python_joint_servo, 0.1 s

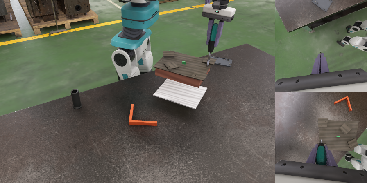R joints 110 43 -105 66 -77 95 123, 562 -351 313, 0 0 -100, -98 20 0, 27. L joints 68 73 -54 110 -91 107 -15, 399 390 261, -1 1 -100, -76 -65 0, 2. Torso joints 400. Base. Camera 673 -1458 802, -33 73 -59, 91 41 0
right.servo_j([1.916, 0.757, -1.828, 1.147, -1.339, 1.660, 2.141])
right.gripper.move(0.027)
left.servo_j([1.187, 1.279, -0.939, 1.918, -1.594, 1.862, -0.262])
left.gripper.move(0.002)
torso.move(0.400)
base.move(0.000, 0.000, 0.000)

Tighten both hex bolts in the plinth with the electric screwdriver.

right.servo_j([1.936, 0.748, -1.870, 1.134, -1.312, 1.644, 2.573])
right.gripper.move(0.000)
left.servo_j([1.181, 1.283, -0.940, 1.921, -1.595, 1.854, -0.263])
left.gripper.move(0.000)
torso.move(0.402)
